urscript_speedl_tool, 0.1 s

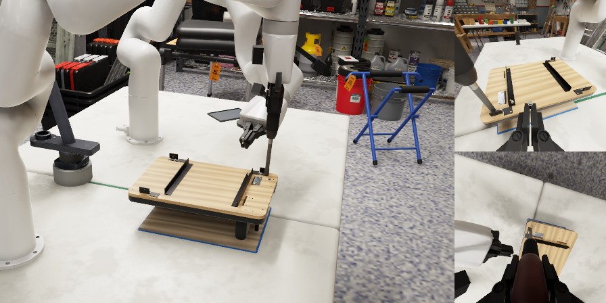R 122 321 1027, 0 100 -1, 0 -1 -100, 34. L 76 448 1103, -46 41 -79, -86 0 51, 2. Camera 610, 2 40 91, 100 -5 0

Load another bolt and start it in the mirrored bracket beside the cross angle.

speedl(in_tool([0.000, 0.000, 0.000, 0.00, 0.00, 0.00]), a=5) # right
rq_move(255) # right
speedl(in_tool([0.000, 0.000, 0.000, 0.00, 0.00, 0.00]), a=5) # left
rq_move(255) # left
